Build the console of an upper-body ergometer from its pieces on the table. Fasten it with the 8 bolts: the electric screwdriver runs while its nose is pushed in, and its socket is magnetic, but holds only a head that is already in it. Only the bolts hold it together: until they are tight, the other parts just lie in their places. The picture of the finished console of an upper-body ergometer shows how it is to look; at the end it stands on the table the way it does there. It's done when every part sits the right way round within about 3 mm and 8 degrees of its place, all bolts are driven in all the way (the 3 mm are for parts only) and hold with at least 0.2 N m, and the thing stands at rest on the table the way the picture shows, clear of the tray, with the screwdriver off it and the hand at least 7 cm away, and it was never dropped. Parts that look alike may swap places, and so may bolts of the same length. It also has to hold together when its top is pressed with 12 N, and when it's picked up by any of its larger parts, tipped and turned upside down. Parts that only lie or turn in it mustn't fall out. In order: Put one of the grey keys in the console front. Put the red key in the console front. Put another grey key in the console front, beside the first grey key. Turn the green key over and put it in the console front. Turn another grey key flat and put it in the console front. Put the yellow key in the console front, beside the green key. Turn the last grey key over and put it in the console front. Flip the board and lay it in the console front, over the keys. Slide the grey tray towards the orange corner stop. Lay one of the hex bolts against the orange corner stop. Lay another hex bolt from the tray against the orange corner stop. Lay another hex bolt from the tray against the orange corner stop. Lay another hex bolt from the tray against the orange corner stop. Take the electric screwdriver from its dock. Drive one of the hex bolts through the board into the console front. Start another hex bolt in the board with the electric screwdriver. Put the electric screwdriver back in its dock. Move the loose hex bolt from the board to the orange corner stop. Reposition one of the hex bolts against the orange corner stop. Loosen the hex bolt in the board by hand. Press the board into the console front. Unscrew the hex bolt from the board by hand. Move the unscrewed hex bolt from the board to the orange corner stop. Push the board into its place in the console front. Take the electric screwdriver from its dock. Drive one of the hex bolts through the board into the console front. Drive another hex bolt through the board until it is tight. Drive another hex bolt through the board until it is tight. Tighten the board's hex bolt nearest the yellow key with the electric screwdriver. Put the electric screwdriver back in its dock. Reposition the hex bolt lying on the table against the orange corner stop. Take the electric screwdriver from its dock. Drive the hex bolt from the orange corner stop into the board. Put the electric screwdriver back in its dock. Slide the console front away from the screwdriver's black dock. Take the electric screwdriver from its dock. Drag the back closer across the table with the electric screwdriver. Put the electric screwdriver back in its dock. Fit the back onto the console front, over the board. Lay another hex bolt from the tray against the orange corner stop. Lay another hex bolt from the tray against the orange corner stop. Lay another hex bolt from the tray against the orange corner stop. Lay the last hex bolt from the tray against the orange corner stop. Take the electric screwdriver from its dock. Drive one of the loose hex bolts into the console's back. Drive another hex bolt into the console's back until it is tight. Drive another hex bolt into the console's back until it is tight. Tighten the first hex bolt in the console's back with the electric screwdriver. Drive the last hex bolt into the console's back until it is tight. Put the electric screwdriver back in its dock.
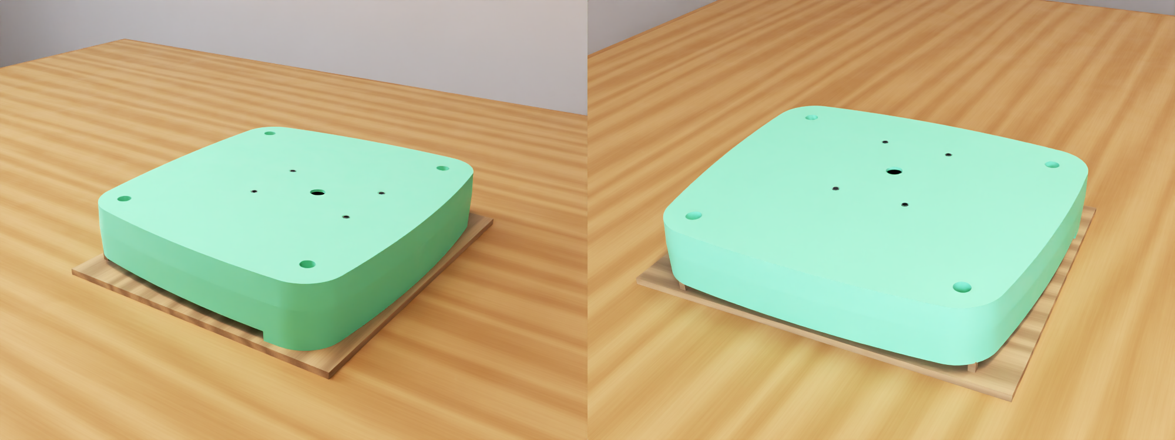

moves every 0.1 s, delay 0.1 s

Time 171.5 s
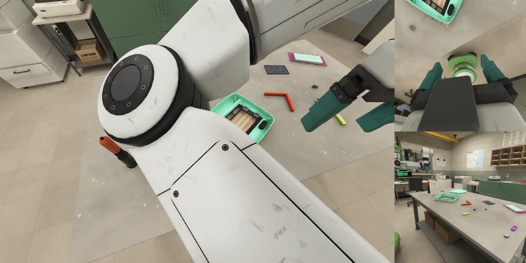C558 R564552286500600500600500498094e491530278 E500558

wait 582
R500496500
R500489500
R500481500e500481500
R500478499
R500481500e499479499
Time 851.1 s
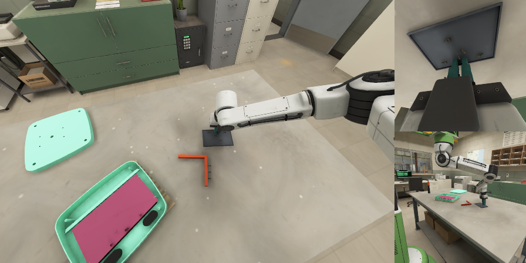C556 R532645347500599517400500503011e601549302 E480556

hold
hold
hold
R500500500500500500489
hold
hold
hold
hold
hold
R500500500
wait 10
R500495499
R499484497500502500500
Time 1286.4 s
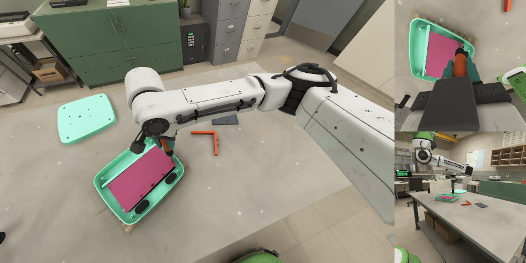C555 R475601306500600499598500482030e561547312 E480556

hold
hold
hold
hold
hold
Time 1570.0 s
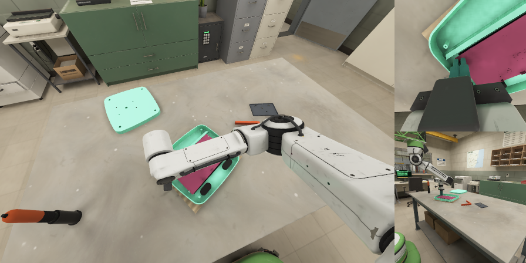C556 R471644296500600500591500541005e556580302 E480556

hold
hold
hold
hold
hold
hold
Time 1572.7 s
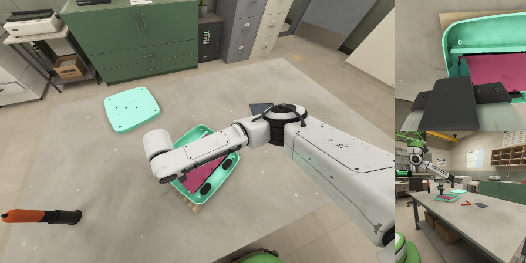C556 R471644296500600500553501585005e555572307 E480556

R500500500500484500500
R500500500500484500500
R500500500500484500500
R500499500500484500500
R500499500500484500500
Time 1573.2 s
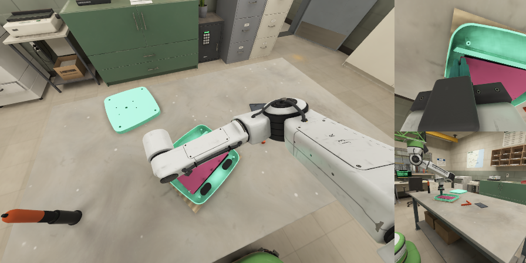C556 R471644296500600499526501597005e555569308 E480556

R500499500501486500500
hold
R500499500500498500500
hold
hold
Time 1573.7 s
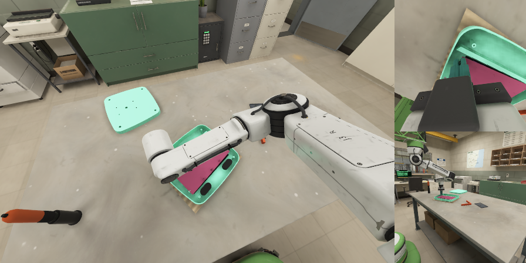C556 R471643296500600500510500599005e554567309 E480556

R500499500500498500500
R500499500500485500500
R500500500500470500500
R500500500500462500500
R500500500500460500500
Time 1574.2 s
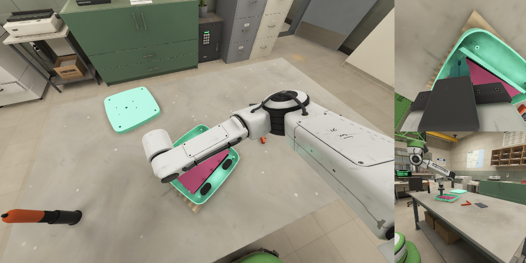C556 R471644296500600500489500599005e553565310 E480556

R500500500500460500500
R500500499500460501500
R500500499500460501500
R500500499500460500500
R500500499500459500500
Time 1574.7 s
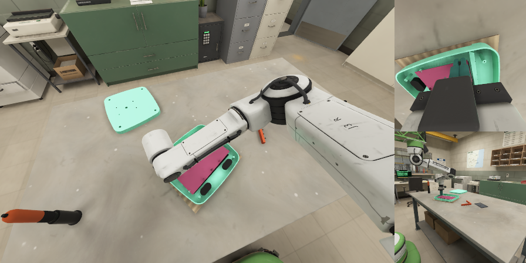C556 R471644296500600500422500562005e550555314 E480556

R500500499500459500500
R500500500500460500500
R500500500500460500500
R500500500500460500500
R500500500499460500500
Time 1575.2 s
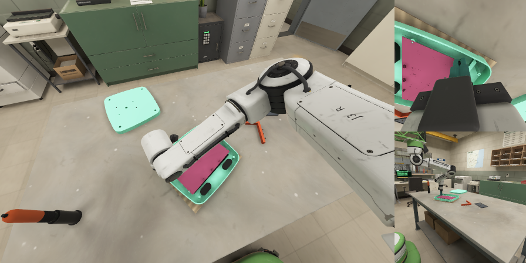C556 R471643296500600500400500494005e546548315 E480556

R500500500499460500500
R500500500500460501500
R500500500500459500500
R500500500500459500500
R500500500500460500500
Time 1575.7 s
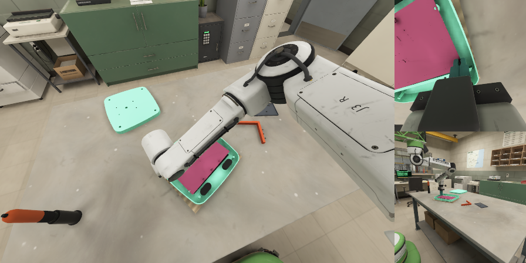C556 R471643296500600500430500429005e542541316 E480556

R500500500500460500500
R500499500500460500500
R500499500500460500500
R500499500500460500500
R500499500500461500500
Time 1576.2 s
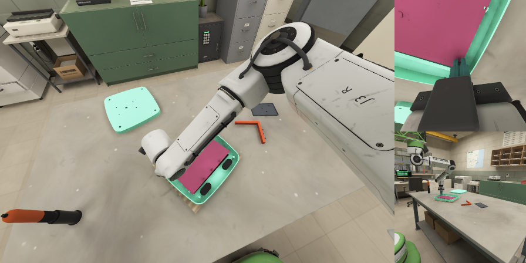C556 R471643296500600500487500401005e539536316 E480556

R500499500500474500500
hold
hold
hold
R500500500500500500515
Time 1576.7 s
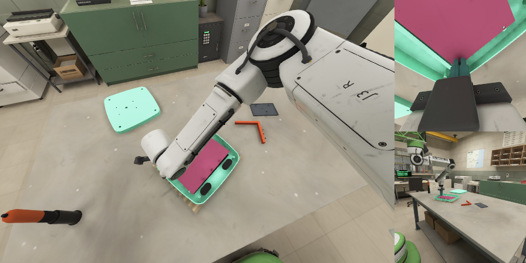C556 R471643296500600500524500403005e536532316 E480556

R500500500500500500507
hold
hold
hold
hold
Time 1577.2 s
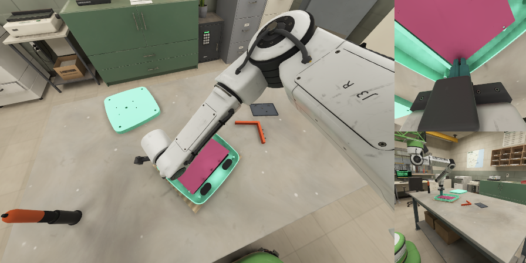C556 R471643296500600500524500403012e536532316 E480556

hold
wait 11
R500499500500504500500
R500499500500515500500
R500500499500525500500
R500500500500529500500
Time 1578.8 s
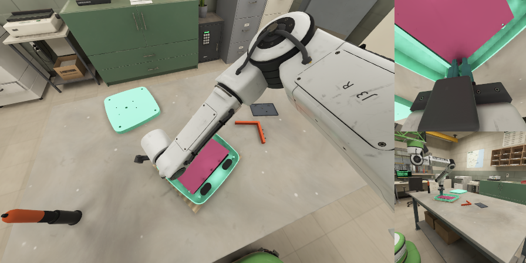C556 R471643296500600500515500401012e537533316 E480556

R500500500500529500500
R500499500500529500500
R500499500500529500500
R500500500500529500500
R500500500500529500500
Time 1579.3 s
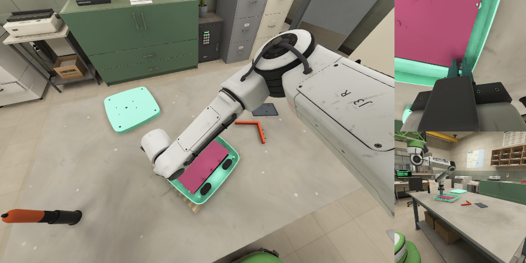C556 R471643296500600500459500409012e542540316 E480556

R500500500500529500500
R500500500500529500500
R500500499500529500500
R500500500500529500500
R500499500500529500500
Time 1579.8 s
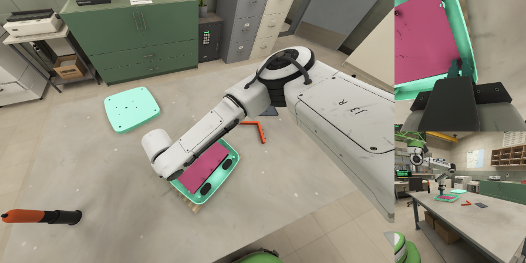C556 R471643296500600499418499442012e546547315 E480556

R500500500500529499500
R500500499500529499500
R500500499501529500500
R500499499501529500500
R499499500500529500500
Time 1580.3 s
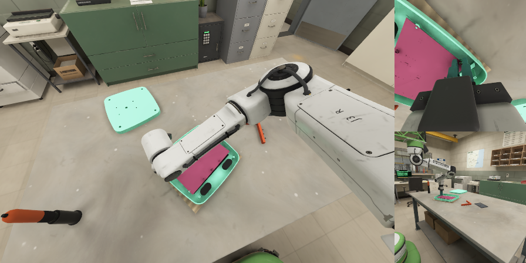C556 R471643296500600500400500491012e549554314 E480556

R500500500500529500500
R500500500500529500500
R500500500500529500500
R500500500500529500500
R501500500500529500500
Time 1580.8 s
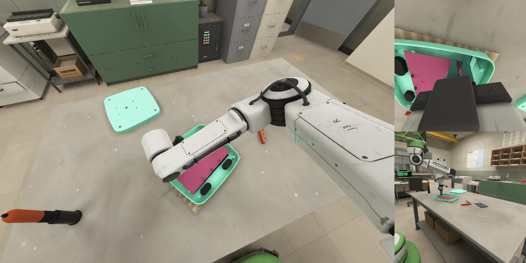C556 R471643296500600499407500538012e552560312 E480556

R501500500500529500500
R500499500500529500500
R500500499500529500500
R499500499500529500500
R500500500500529500500
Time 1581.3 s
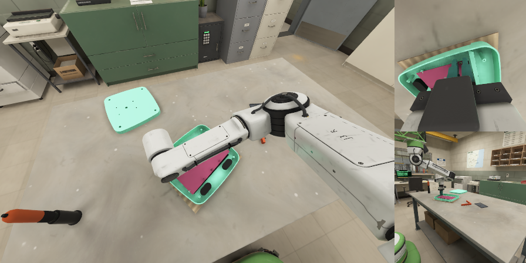C556 R471643296500600499439500579012e554568309 E480556

R500500500500529500500
R500500500500525500500
R500500500500514500500
hold
R500499500
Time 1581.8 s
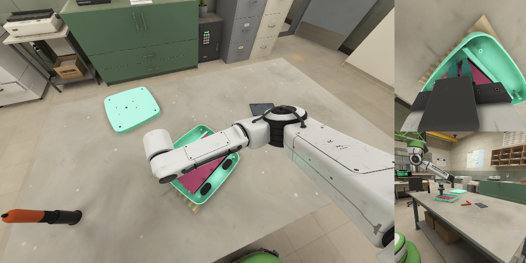C556 R471644296499600499479501598012e556574305 E480556

hold
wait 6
R501500500500500500497
hold
hold
hold
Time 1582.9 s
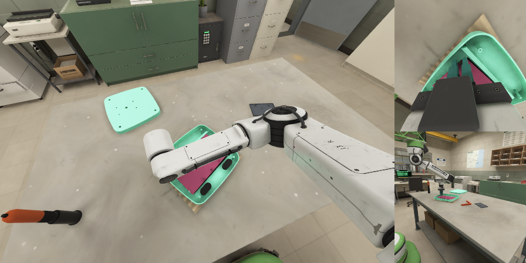C556 R471643296499600499479501598008e556574305 E480556

R500499499500500500497
hold
hold
hold
R500500500
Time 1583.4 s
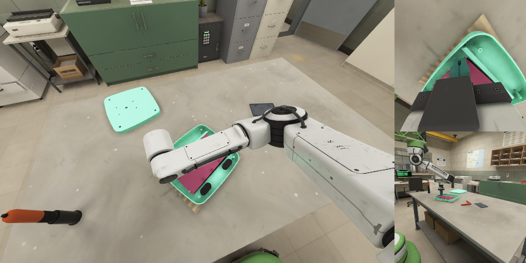C556 R471643296499600499479500598005e556574305 E480556

hold
hold
hold
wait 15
R500500500500488500500
R500500500500472500500
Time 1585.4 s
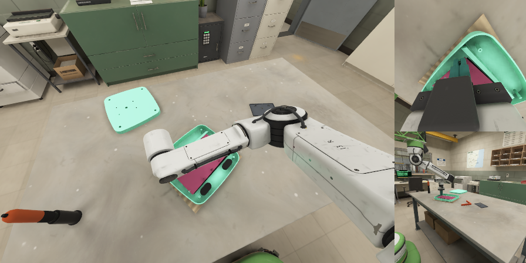C556 R471643296499600499473501596005e556574306 E480556

R500500500500461500500
R499500500500458500500
R499500500501458500500
R500499500501459500500
R500499500500459500500
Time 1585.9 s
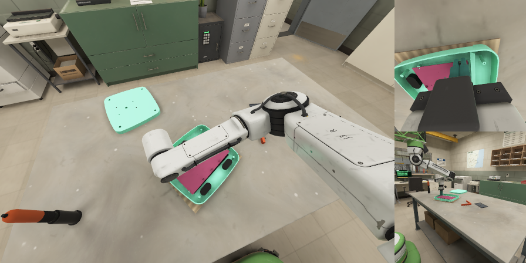C556 R471643296500600500420500560005e554566310 E480556

R500499499500458500500
R500499499500458500500
R499499499500458500500
R500500499499458500500
R500500499499458500500
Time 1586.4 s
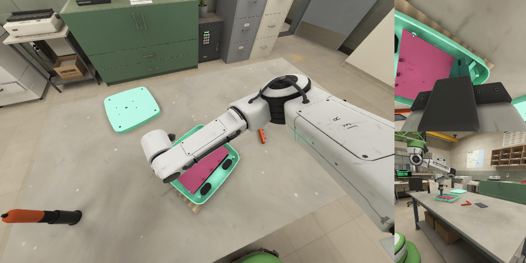C556 R471643296500600500402500482005e550556313 E480556

R500500499499458500500
R500500499500458500500
R500500499500458500500
R500499499499458500500
R500499500499458500500
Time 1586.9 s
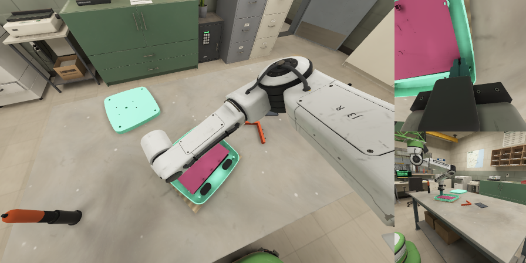C556 R471643296500600500435500424005e547549315 E480556

R500499499500458500500
R500500500500458500500
R500500500499458500500
R500500500499459500500
R500500500500471500500
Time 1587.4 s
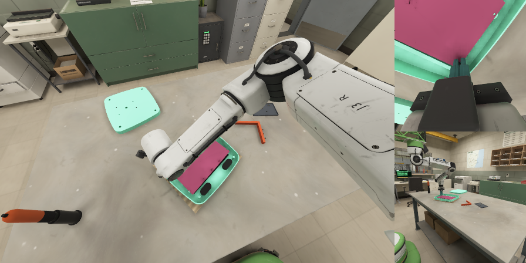C556 R471643296500600500505500400005e543542316 E480556

R500500500500487500500
R500500500500497500500
hold
hold
R500500500500500500514
